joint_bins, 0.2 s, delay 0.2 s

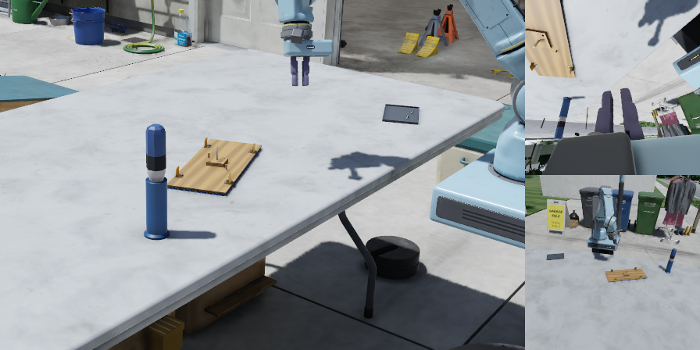R joints -24 32 -4 92 0 79 30, 513 240 204, -25 24 -94, -68 -74 0, 11. Torso joints 461. Base. Camera -469 1702 680, 55 -75 -37, -80 -60 4

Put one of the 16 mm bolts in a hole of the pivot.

148 128 128 139 136 128 110 40 128 128 128 128
